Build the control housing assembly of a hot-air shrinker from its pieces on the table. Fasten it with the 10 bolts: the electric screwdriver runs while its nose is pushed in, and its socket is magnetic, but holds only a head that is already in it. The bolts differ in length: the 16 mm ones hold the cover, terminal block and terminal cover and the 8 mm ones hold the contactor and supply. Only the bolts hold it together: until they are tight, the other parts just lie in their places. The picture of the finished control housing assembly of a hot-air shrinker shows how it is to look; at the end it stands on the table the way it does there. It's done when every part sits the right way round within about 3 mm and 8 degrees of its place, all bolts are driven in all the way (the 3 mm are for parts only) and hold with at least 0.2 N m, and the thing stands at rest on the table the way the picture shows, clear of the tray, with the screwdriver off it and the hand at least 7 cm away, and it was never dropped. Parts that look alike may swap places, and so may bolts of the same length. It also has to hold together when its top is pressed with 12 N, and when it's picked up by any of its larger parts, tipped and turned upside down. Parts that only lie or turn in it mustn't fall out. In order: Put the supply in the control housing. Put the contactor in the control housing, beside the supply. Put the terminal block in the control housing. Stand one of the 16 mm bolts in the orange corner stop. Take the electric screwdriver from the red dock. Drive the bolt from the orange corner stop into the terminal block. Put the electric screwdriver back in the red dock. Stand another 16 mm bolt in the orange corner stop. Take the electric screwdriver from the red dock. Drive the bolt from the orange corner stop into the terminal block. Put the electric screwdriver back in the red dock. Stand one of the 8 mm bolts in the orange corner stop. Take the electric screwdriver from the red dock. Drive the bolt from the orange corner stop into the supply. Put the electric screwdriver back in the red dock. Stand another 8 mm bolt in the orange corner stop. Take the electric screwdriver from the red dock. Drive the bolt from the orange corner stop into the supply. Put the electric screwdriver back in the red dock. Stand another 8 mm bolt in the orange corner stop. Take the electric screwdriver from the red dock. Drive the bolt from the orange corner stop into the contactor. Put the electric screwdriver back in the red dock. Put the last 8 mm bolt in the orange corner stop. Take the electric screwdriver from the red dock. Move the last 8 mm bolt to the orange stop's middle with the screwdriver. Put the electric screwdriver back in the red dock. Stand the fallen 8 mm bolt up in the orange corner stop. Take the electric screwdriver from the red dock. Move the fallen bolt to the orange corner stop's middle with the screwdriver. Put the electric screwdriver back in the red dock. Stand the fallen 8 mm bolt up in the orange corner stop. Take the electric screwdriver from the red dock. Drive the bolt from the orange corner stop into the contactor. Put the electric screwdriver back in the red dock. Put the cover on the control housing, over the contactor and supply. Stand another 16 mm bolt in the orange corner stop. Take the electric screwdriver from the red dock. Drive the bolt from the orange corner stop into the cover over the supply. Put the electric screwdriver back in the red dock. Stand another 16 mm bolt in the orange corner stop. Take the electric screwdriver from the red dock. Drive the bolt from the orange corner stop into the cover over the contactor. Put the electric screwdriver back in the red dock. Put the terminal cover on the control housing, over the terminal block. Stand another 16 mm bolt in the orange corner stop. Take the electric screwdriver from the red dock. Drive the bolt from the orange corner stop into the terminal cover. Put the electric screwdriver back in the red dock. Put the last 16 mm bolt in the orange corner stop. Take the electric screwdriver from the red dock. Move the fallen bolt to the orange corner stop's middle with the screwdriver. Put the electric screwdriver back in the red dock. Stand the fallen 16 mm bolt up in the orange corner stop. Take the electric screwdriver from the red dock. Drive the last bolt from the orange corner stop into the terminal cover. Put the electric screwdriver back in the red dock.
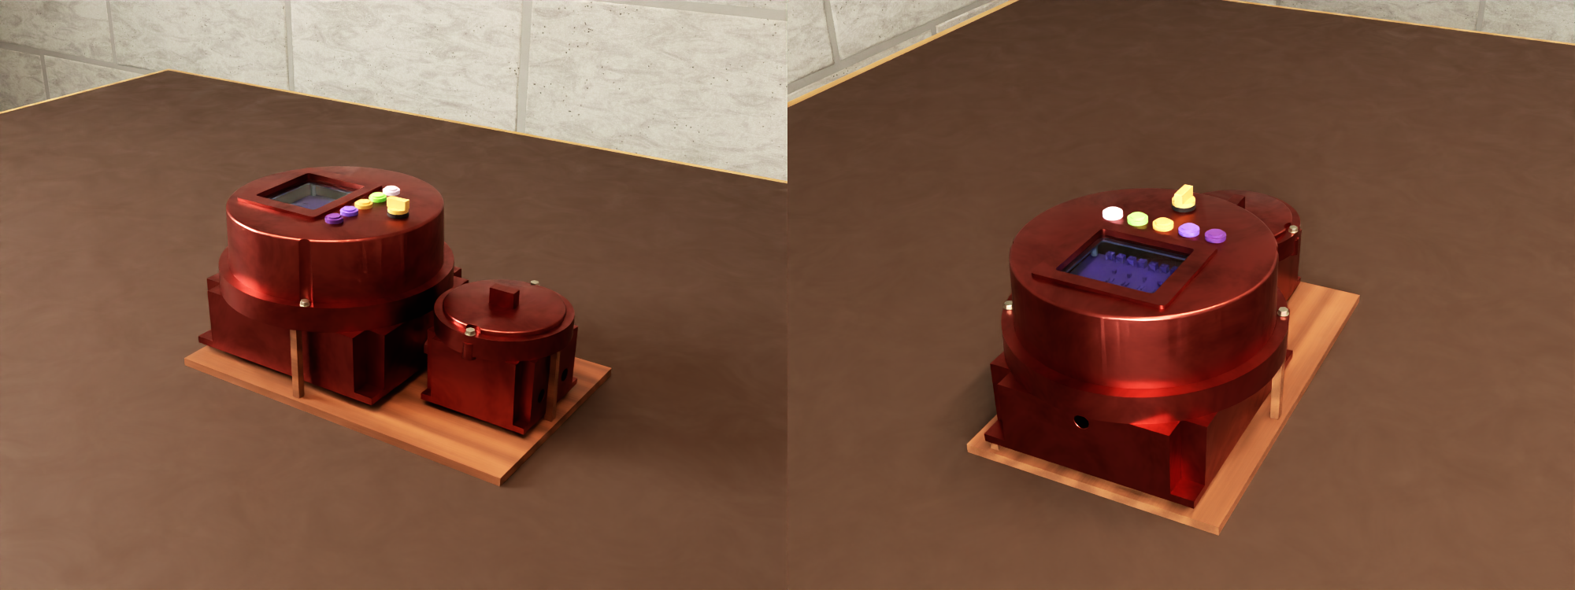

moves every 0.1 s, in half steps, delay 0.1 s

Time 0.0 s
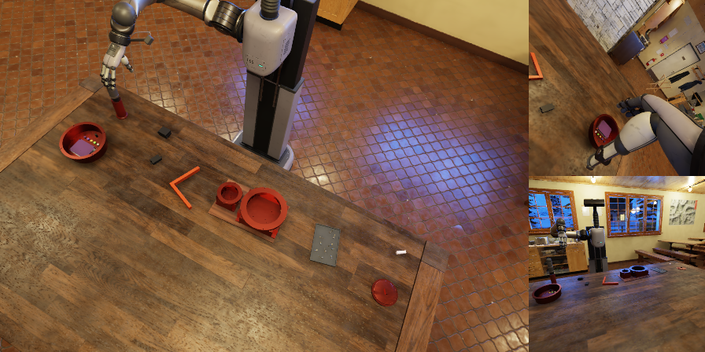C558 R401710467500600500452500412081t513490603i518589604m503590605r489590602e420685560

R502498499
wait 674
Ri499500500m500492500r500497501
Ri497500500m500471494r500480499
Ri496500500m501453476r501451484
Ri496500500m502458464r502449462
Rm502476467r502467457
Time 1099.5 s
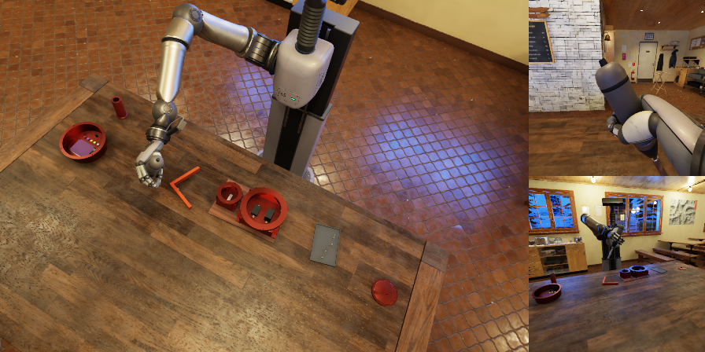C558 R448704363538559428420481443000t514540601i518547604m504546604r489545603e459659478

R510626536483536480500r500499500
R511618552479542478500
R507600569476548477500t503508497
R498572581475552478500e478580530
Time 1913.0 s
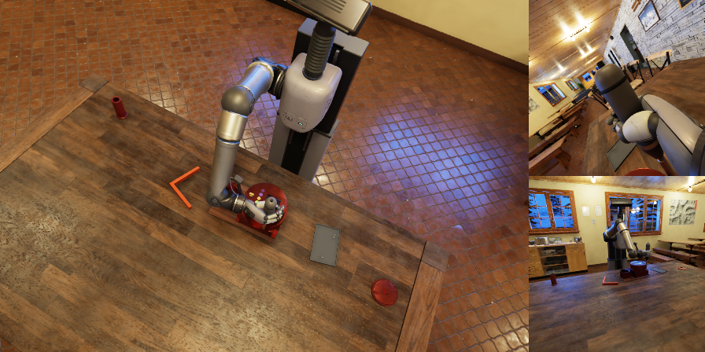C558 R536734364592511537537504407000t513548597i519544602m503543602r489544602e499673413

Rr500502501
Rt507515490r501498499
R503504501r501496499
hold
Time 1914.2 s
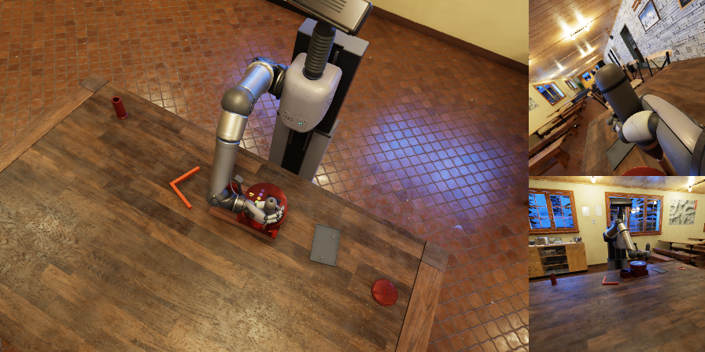C558 R536735364592512537537504407000t513548596i519544602m503543602r490544602e499673413

Ri499486493
Rt510515490
Rr500499500
Ri498485492
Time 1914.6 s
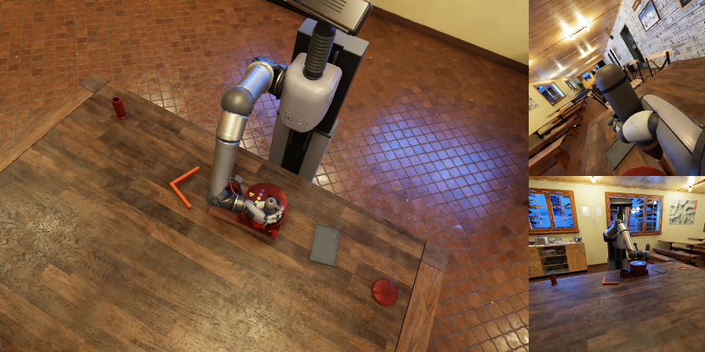C558 R536735364592512537537503407000t512548597i518543602m503543602r490543601e499673413

hold
R502506499t509515491
Rr500500501
hold
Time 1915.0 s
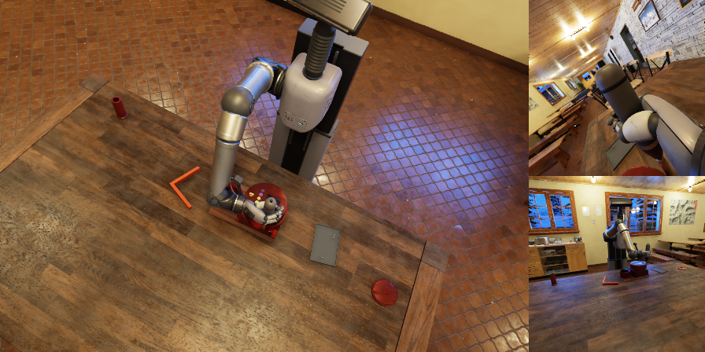C558 R536735364592512537537503407000t513548596i519543602m503543602r490543602e499673413

hold
Rt510515490r500501500
R501506502
hold
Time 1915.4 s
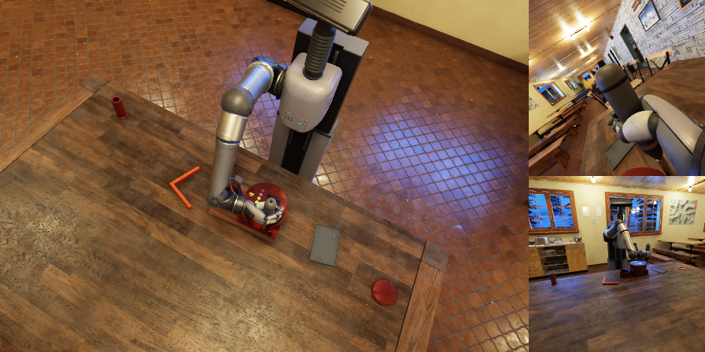C558 R536735364592512537537503407000t513548597i519543602m503543602r489545603e499674412

Rt510515491r500498499
Rr500497498
hold
hold
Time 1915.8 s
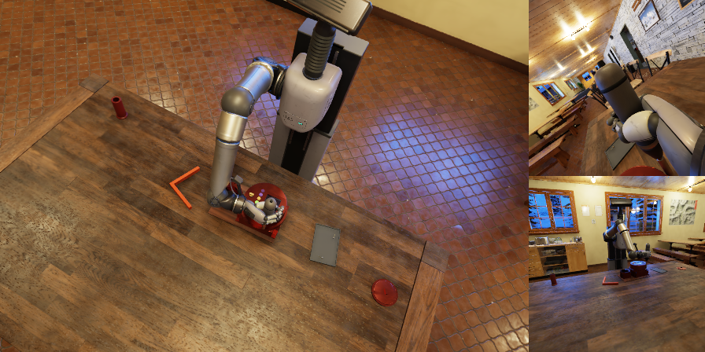C558 R536735364592512537537503407000t513548597i519543602m503543602r489544602e499674412

Rt511515490r501498500
R502506499
Ri498485492
Rr499500500
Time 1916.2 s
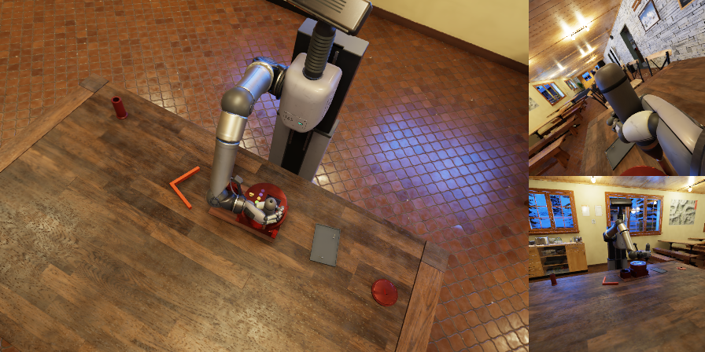C558 R536735364592512537537503407000t513548597i519543602m503543602r490543602e499674412

Rr500501500
R501506502
Rr500499500
Rt512515490r500497499
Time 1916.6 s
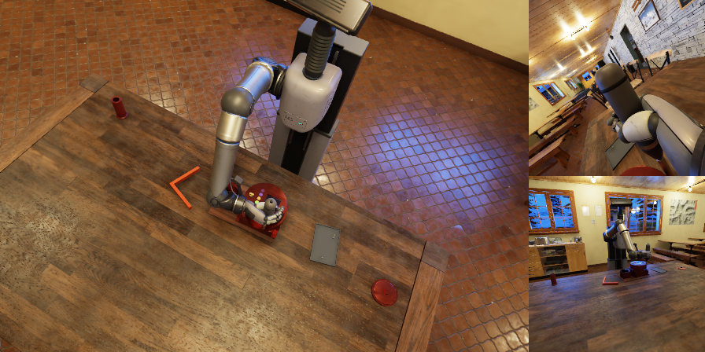C558 R536736364592512537537503407000t512548597i518543602m503543602r490544602e499674412

hold
Rr500499500
Rr500501500
R500506500
